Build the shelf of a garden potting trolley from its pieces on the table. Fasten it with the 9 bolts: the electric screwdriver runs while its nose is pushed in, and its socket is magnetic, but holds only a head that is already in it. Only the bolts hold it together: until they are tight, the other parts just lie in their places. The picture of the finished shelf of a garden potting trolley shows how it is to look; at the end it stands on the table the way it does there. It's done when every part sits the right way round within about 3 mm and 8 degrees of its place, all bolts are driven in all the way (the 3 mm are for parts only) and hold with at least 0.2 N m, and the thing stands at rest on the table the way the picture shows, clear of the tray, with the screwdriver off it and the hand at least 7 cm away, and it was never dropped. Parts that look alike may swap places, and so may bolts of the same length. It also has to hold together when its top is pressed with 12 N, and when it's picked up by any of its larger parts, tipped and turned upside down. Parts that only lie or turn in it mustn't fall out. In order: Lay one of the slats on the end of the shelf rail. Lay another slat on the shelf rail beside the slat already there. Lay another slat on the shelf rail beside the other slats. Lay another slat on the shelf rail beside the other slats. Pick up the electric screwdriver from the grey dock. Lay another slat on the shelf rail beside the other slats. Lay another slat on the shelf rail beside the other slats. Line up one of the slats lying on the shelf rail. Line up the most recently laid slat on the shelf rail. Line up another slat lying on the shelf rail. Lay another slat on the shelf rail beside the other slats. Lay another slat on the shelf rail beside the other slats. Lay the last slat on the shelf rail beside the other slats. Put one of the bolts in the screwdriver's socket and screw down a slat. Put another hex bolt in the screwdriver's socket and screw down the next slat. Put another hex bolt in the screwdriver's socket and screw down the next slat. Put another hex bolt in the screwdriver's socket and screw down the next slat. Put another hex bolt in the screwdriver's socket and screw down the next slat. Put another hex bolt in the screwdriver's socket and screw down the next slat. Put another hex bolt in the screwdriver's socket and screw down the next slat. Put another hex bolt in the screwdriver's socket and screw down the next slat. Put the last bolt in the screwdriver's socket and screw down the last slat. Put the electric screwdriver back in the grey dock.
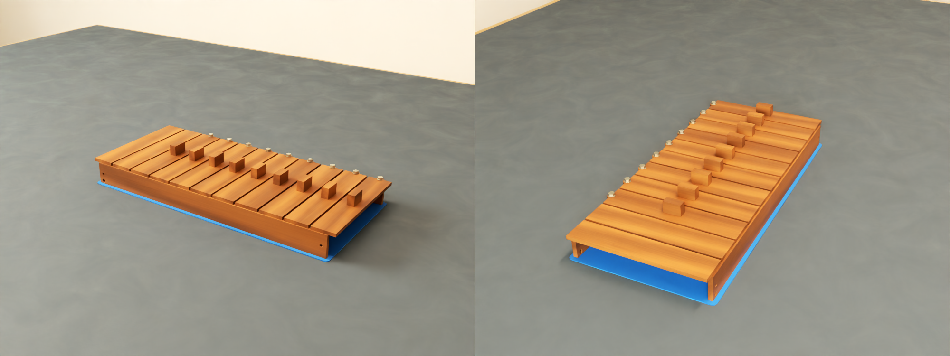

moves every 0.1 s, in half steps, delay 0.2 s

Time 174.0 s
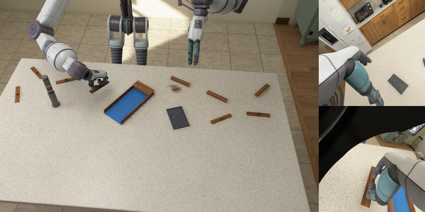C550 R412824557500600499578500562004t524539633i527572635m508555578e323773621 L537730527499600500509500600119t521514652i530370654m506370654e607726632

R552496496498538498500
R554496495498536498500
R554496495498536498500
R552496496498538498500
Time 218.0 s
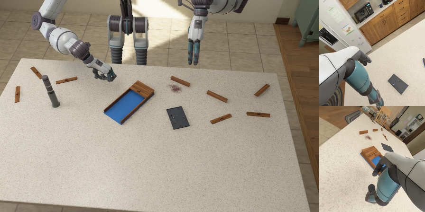C550 R415820568499600498597500474017t524532633i526585635m508554593e316779654 L537730527499600500509500600119t521514652i530370654m506370654e607726632

R402506526502474500500
R400506527504474500500
R400508525504476500500
R400508525502476502500
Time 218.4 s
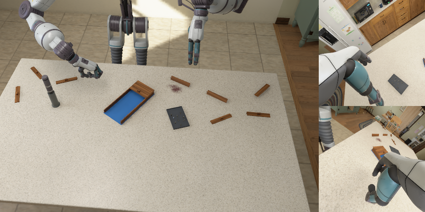C550 R394821573500600498600500493017t524532633i526585635m508554593e300764660 L537730527499600500509500600119t521514652i530370654m506370654e607726632

R400508525502474502500
R400506525502474500500
R402506524502474500500
R412510522502478502500
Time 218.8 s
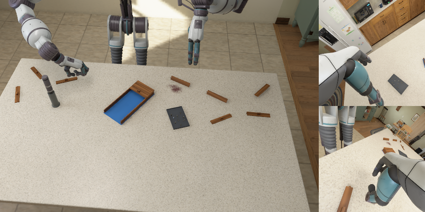C550 R372822579500600499599500511017t524532633i526585635m508554593e290750665 L537730527499600500509500600119t521514652i530370654m506370654e607726632

R429524516502482502500
R453536512502488502500
R480538506
R496528500
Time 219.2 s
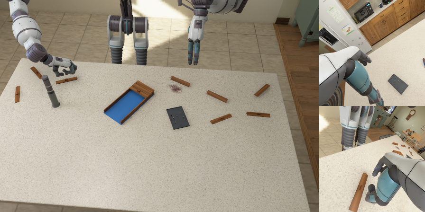C550 R355826583501600499596499527017t524532633i526585635m508554593e284740668 L537730527499600500509500600119t521514652i530370654m506370654e607726632

hold
R500502500
hold
hold
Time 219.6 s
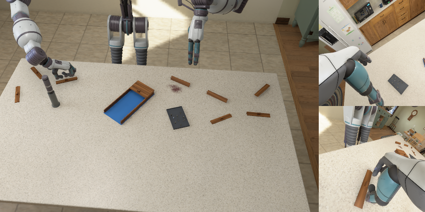C550 R353831583500600500596500527017t524532633i526585635m508554593e285742668 L537730527499600500509500600119t521514652i530370654m506370654e607726632

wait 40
R500502500
R496512502
R494520504
R492526505
R494528503
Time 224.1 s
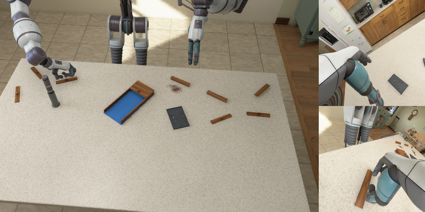C550 R353832584500600500596500527017t524532633i526585635m508554593e285742668 L537730527499600500509500600119t521514652i530370654m506370654e607726632

R496524502
R500518500
R500510500
hold
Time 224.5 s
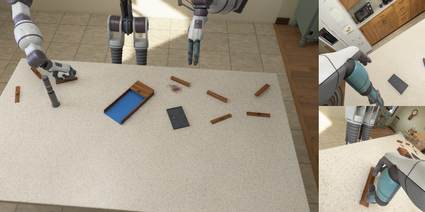C550 R352838585500600500596500527017t524532633i526585635m508554593e287745669 L537730527499600500509500600119t521514652i530370654m506370654e607726632

hold
Rt500502500i500498500
Rt500505500i500496500
Ri500496500
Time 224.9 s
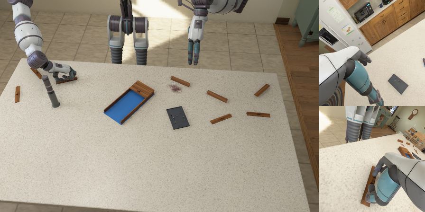C550 R352839585500600500596500527017t524532633i526585635m508554593e287745669 L537730527499600500509500600119t521514652i530370654m506370654e607726632

Ri500496500
Ri500496500
Rt500501500i501496500
Rt500502500i501496500
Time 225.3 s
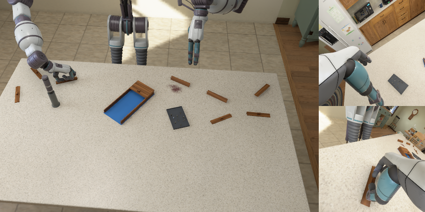C550 R352839585500600500596500527009t524537633i526580635m508554593e287745669 L537730527499600500509500600119t521514652i530370654m506370654e607726632

Rt500502500i501496500
Rt500503500i500496500
Rt500504500i500496500
Rt500500499i500500499m500500499
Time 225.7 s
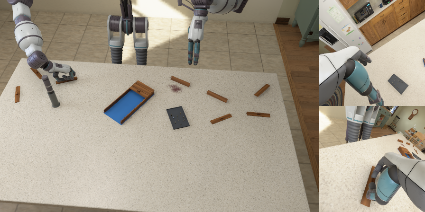C550 R352839585500600500596500527005t524539633i527575635m508554593e287745669 L537730527499600500509500600119t521514652i530370654m506370654e607726632

Rt500502498i500498498m500500497
Rt501504498i501496498m500499496
Rm500500496
Rt501505499i501495499m500500496
Rm500500496
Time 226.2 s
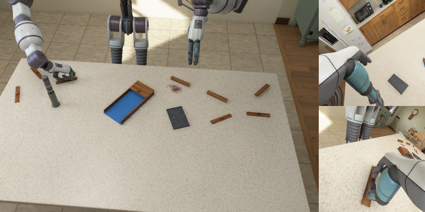C550 R352839585500600500596500527004t524539633i527574634m509554590e287745669 L537730527499600500509500600119t521514652i530370654m506370654e607726632

R500498500t500505498m500500496
R500486500t500506498i500495498m500500496
R500470500m500500496
R502452500m500500496
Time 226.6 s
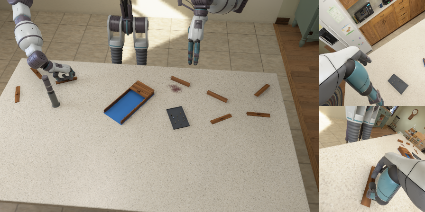C550 R352839585500600500596500527003t524540633i527573635m509554585e287745669 L537730527499600500509500600119t521514652i530370654m506370654e607726632

R502444500t501505498
R500452500m500501498
R500468500m500502498
R500486500
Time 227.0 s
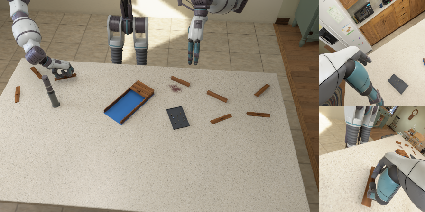C550 R352829584500600499596500527003t524540633i527574635m509554581e284740669 L537730527499600500509500600119t521514652i530370654m506370654e607726632

hold
hold
Ri501494497
hold
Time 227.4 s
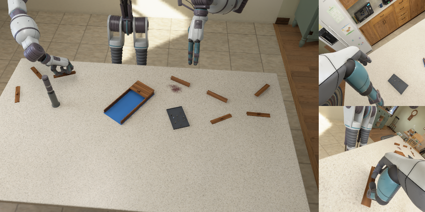C550 R352825584500600500596500527004t524540633i527574635m509556579e283737669 L537730527499600500509500600119t521514652i530370654m506370654e607726632

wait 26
R502500500
R508500497500502500500
R519498492500506500500
R535496487500510500500
R551496484500512500500
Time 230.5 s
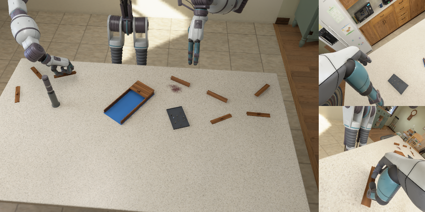C550 R353825584500600500596500526004t524540633i527573635m509556579e283738669 L537730527499600500509500600119t521514652i530370654m506370654e607726632

R568496478500518500500
R582496473498522500500
R592496468498524500500
R600494467498526498500t500505499
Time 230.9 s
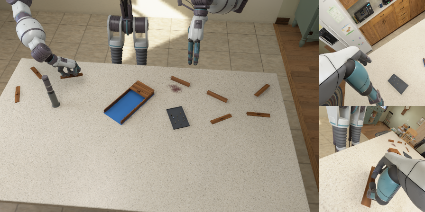C550 R366824580500600500599500515004t524540633i527573635m509556579e286744666 L537730527499600500509500600119t521514652i530370654m506370654e607725632

R602494469498526498500
R602492469498526498500e550568480
R602494469498528498500t501505498
R602496469496528498500
